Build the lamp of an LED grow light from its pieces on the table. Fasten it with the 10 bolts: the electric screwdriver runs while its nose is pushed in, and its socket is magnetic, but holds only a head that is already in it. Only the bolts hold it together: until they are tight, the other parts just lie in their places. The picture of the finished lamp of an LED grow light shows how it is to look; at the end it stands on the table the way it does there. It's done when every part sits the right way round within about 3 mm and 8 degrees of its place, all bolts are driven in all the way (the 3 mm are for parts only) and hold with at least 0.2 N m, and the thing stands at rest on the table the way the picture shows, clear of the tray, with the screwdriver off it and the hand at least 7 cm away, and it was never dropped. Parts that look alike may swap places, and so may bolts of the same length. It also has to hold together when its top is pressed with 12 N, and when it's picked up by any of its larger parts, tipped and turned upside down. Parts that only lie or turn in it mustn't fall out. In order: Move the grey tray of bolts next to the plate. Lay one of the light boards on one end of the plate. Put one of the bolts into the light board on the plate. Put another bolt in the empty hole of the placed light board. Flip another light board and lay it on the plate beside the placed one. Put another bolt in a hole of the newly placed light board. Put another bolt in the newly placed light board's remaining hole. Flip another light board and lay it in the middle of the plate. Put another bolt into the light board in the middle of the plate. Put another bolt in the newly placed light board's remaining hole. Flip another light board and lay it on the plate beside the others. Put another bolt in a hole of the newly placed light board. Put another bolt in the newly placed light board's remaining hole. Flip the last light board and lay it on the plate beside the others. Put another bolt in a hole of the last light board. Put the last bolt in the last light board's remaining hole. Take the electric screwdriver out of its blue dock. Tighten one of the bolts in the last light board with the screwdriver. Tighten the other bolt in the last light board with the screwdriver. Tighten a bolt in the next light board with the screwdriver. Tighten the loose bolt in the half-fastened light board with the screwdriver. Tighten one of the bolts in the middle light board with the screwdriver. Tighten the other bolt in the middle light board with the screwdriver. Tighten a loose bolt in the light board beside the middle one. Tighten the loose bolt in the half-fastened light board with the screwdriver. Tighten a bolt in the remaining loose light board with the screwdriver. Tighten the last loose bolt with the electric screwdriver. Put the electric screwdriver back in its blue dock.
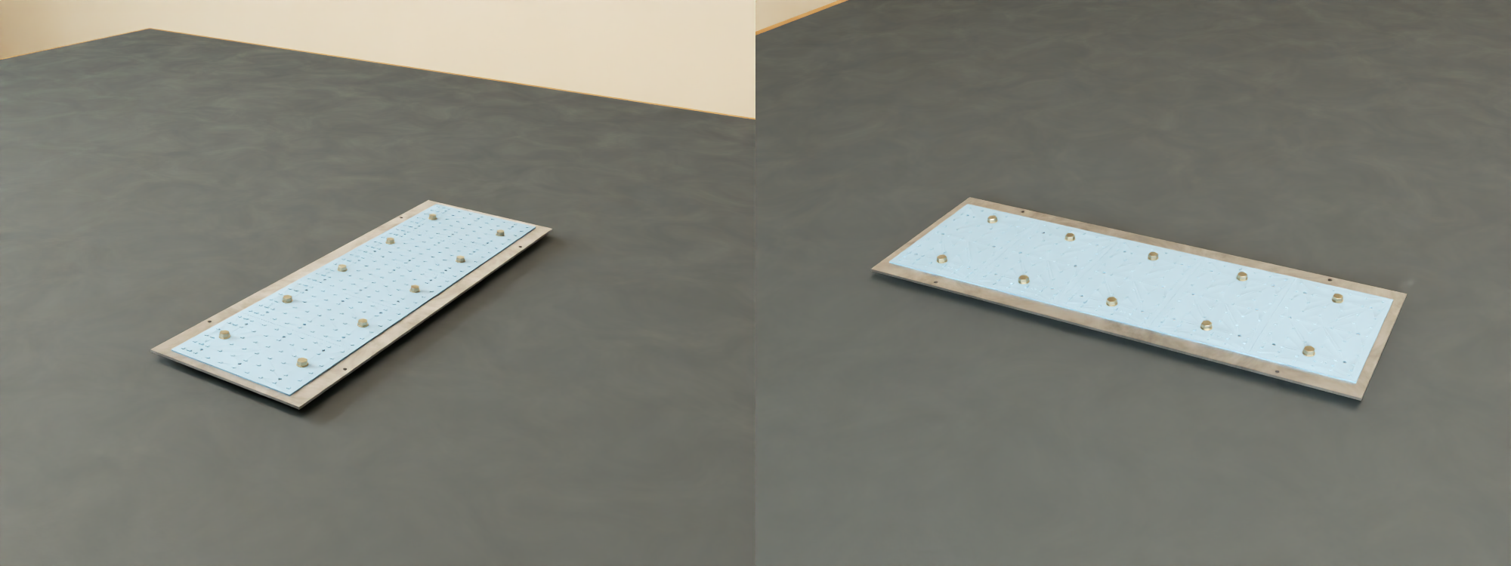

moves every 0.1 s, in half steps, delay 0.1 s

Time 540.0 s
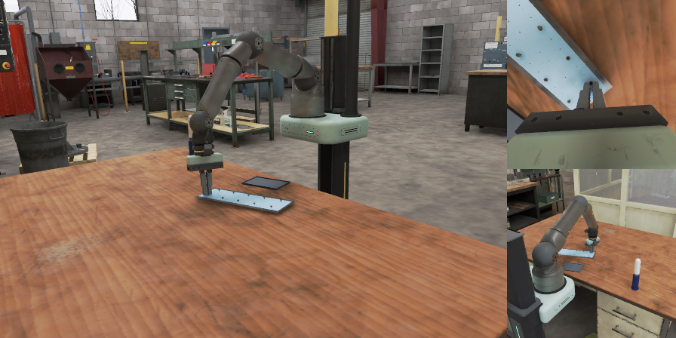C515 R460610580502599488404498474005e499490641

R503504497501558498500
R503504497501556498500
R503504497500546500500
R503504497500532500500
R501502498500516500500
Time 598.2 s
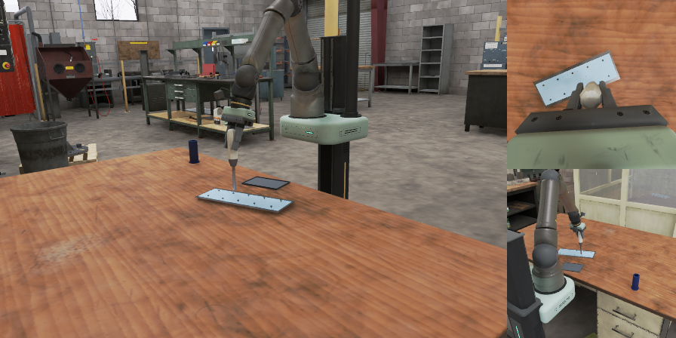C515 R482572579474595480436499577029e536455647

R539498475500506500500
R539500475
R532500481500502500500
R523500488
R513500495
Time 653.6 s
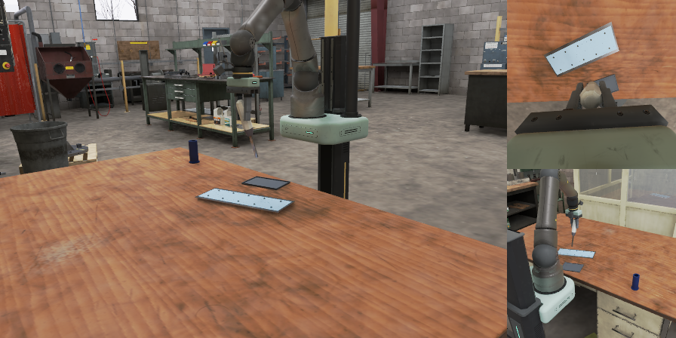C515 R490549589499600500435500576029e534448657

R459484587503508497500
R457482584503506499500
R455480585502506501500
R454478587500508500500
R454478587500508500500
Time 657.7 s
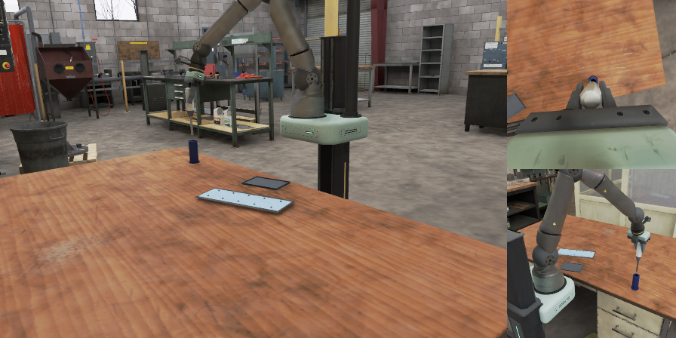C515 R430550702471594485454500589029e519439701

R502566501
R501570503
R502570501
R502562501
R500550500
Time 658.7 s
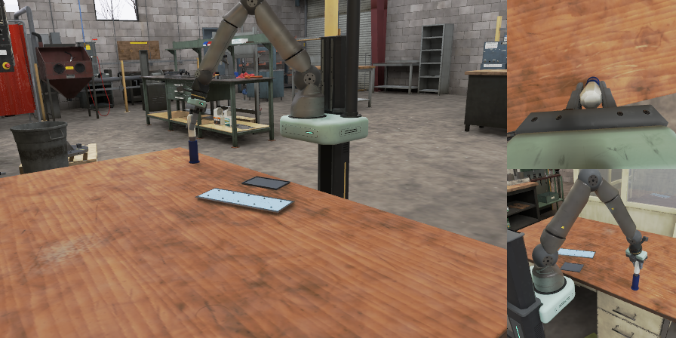C515 R430576702471595485454500589029e502448706

hold
hold
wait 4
R499500497497500501530
R499502497
hold
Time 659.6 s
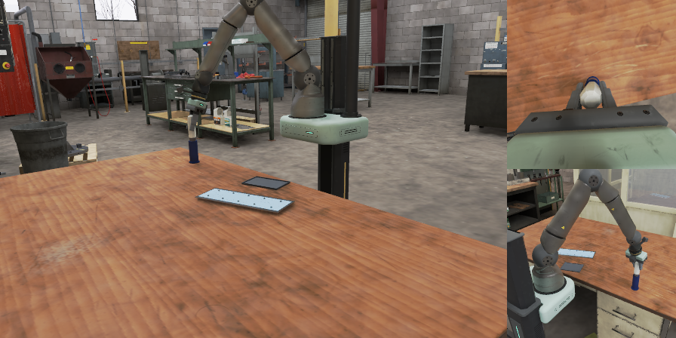C515 R430576702471594485453500589050e502448706

R500500500500500500500
hold
R502494501
R506484502
R511468505
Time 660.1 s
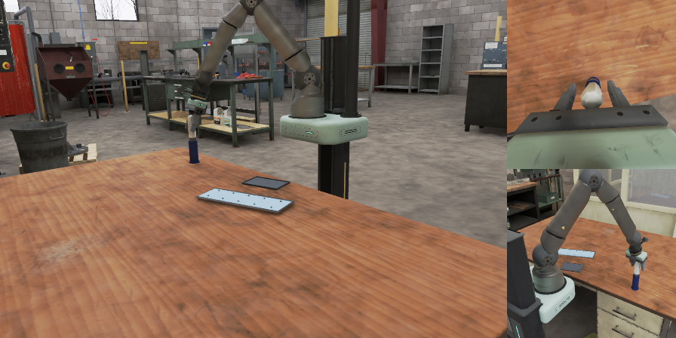C515 R430576702471594485453500589059e503447706

R518450508
R522438509
R520436509
R518438510
R518440510
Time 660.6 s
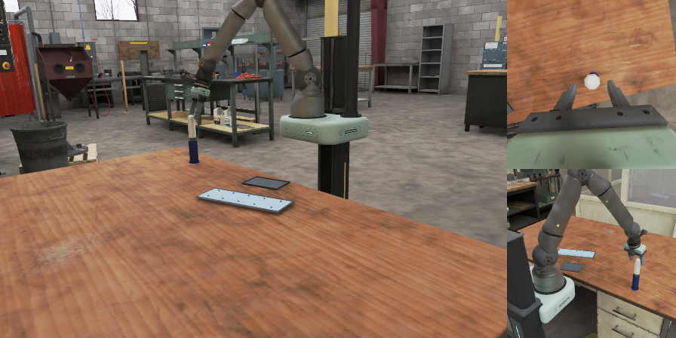C515 R435561704470594485454500589059e517439704

R516452509
R511468505
R506484502
hold
hold
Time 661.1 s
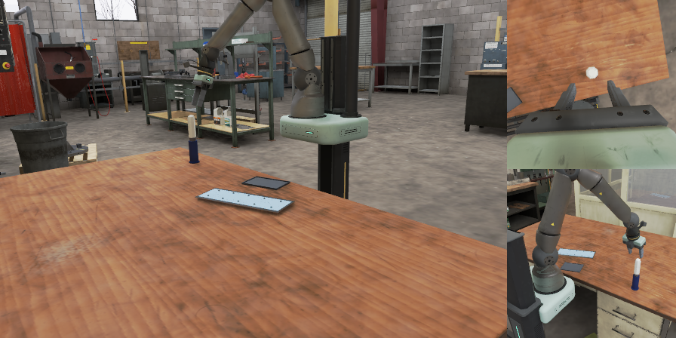C515 R438551706471594485454500589059e524436705

hold
hold
hold
hold
hold
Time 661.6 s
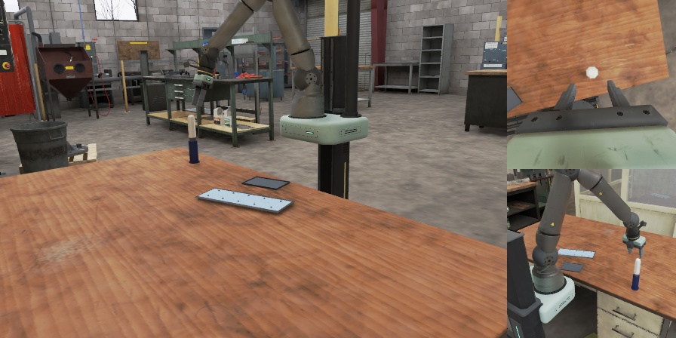C515 R438551706471594485454500589059e524436705

hold
hold
hold
hold
hold
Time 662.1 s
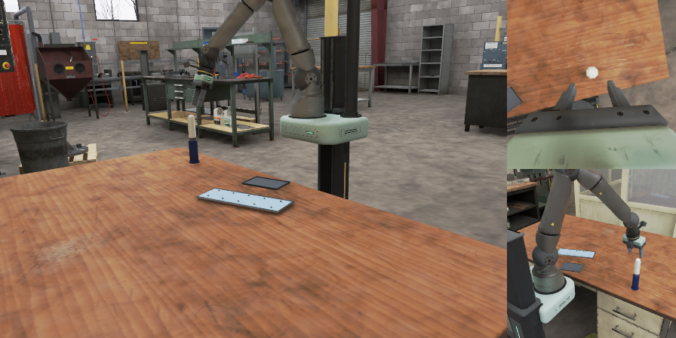C515 R438551706471594485454500589059e524436705

done
